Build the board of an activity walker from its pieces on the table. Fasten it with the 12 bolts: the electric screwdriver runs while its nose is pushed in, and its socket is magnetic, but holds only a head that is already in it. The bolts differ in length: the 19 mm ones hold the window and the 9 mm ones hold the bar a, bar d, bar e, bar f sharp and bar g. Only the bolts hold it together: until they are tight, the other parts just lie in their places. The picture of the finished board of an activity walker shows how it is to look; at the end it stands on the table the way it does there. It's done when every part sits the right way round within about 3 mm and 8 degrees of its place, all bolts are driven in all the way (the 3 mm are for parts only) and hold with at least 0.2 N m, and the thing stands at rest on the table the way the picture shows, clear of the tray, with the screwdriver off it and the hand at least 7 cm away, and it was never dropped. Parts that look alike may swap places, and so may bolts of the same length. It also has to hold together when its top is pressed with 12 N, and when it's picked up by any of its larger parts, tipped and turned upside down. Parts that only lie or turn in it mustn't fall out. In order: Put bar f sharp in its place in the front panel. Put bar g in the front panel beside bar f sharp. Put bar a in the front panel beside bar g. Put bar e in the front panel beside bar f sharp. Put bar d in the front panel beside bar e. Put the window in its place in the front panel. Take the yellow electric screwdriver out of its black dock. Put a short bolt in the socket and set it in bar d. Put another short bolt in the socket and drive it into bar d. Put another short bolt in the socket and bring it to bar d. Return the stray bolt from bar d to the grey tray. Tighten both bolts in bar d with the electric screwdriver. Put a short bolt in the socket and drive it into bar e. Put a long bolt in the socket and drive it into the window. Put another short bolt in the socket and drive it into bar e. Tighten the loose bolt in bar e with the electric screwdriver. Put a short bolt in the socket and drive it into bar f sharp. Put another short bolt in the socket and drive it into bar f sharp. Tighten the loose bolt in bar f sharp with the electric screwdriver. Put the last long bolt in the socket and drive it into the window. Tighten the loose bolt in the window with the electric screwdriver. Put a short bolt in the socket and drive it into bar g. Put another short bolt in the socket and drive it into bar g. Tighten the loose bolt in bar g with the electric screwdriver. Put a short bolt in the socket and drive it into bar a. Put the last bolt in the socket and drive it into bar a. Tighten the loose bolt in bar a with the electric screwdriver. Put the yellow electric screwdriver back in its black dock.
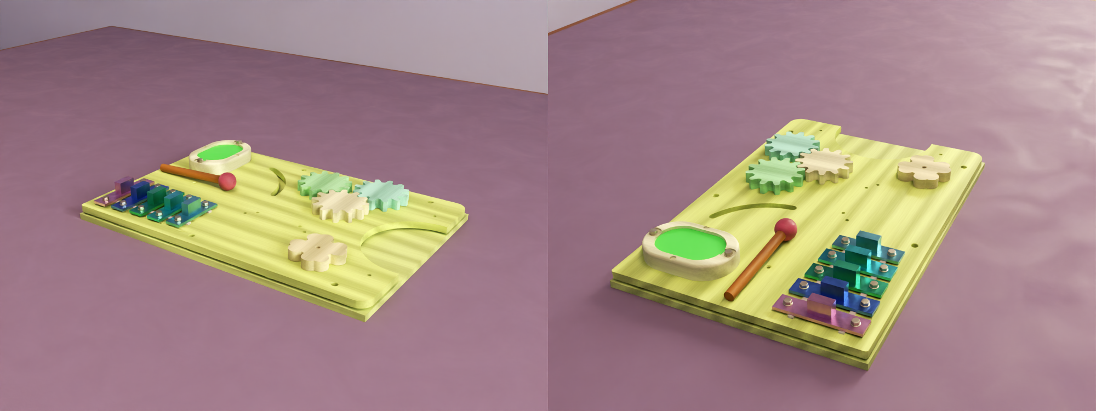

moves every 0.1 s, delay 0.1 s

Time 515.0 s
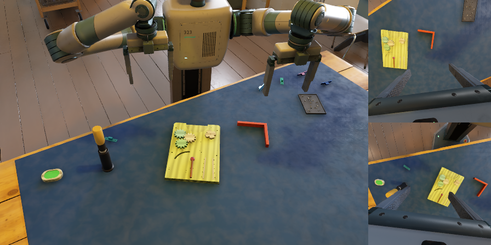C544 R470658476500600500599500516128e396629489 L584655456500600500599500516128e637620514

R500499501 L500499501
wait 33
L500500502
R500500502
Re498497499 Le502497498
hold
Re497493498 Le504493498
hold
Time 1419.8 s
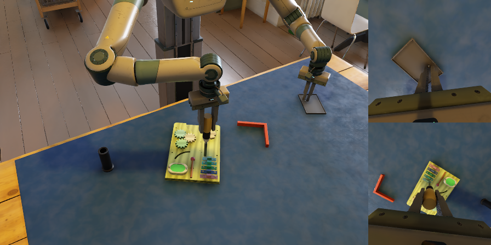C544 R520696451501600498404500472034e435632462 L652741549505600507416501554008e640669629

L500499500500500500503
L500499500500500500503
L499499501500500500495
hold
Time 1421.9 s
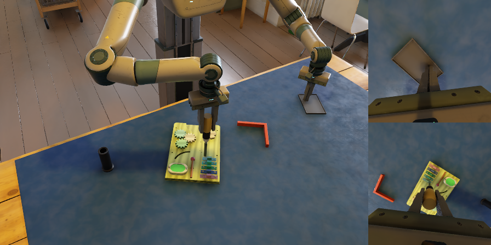C544 R520696451501600498404500472034e435631462 L653741549505600508416500554002e640669628

hold
hold
hold
hold
hold
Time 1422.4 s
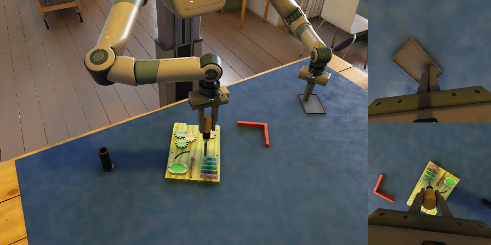C544 R520696451501600498404500472034e435631462 L653741549505600508416500554002e640669628

hold
R499499501
R498500500
R498501500
R498501500
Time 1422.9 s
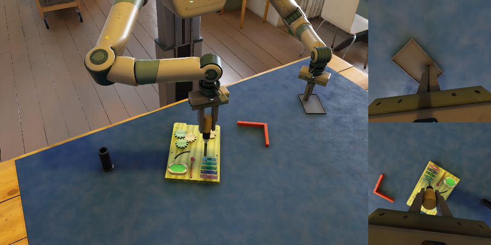C544 R520696451501600498404500472034e435632462 L653741549505600508416500554002e640669628

R499501500
R499501500
R499501501
hold
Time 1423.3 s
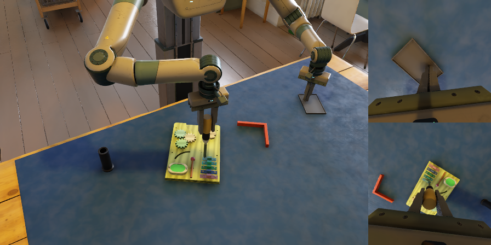C544 R519697450501600498404500472034e434632462 L653741549505600508416500554002e640669628

R499500501
R499500501
R499500501
R499500502
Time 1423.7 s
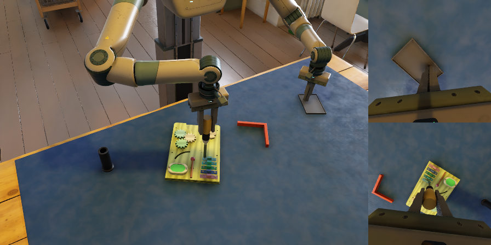C544 R519698450501600498404500472034e434632462 L653741549505600508416500554002e640669628

hold
hold
R499498501
R500498500
hold
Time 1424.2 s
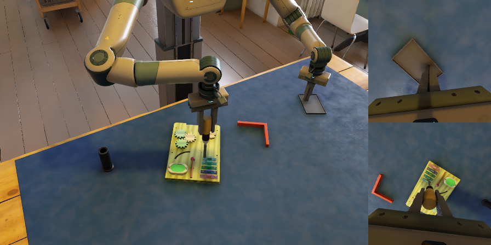C544 R519698451501600498404500472034e434632462 L653741549505600508416500554002e640669628

R499498501
hold
R498499501
hold
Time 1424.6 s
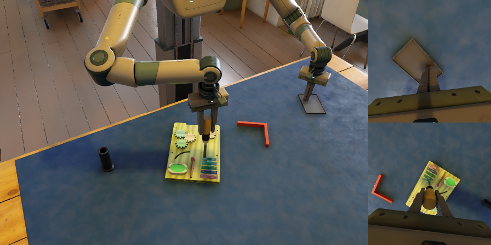C544 R519698451501600498404500472034e434632462 L653741549505600508416500554002e640669628

R500499501
R500498501
R499498501
hold
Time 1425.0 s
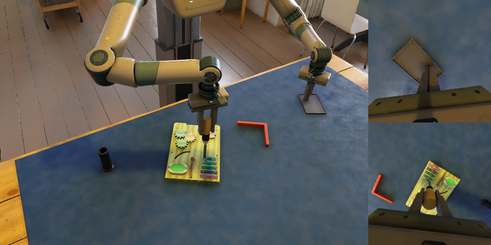C544 R519698451501600498404500472034e434632462 L653741549505600508416500554002e640669628

R499499500
hold
R500499501
hold
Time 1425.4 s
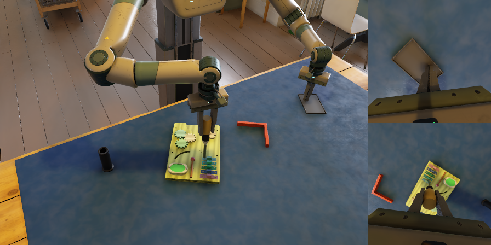C544 R519698450501600498404500472034e434632462 L653741549505600508416500554002e640669628

R499498501
hold
R499498500
R500498501
hold
R500499502
hold
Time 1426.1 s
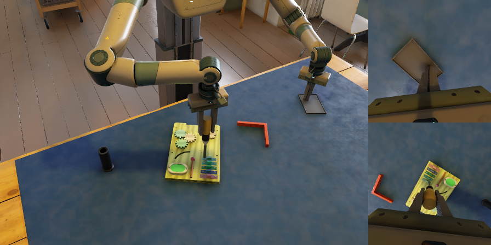C544 R519698451501600498404500472034e434633462 L653741549505600508416500554002e640669628

R500500501
hold
R499500501
hold
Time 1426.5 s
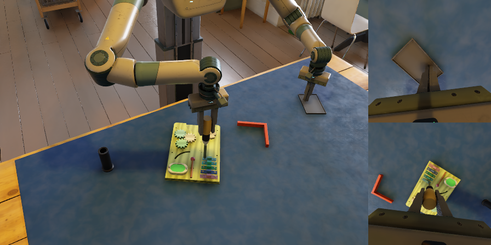C544 R519699451501600498404500472034e435633462 L653741549505600508416500554002e640669628

hold
R499499500
hold
R500500500
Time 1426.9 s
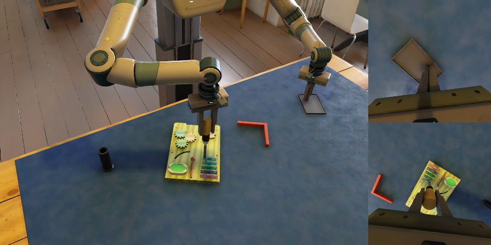C544 R519699451501600498404500472034e434633462 L653741549505600508416500554002e640669628

hold
hold
hold
hold
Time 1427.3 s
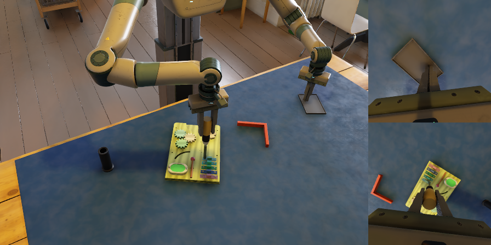C544 R519699450501600498404500472034e435633462 L653741549505600508416500554002e640669628

R499499501
hold
R499500501
hold
R499501501
R499498501
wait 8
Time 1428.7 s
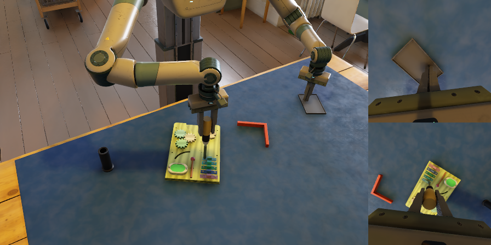C544 R519699451501600498404500472034e434633462 L653741549505600508416500554002e640669628

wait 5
R500500501
R500502501
R500503501
R499505501
R499505501
hold
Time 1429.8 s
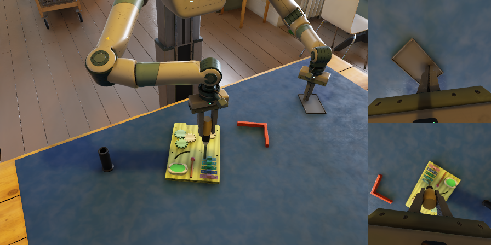C544 R519700451501600498404500472034e435633462 L653741549505600508416500554002e640669628

hold
R499503500
hold
R500503500
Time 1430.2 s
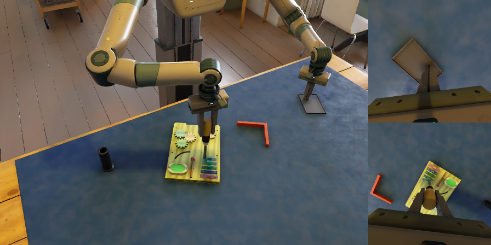C544 R519700450501600498404500472034e435633462 L653741549505600508416500554002e640669628

R499503501
R499503502
hold
R499503501
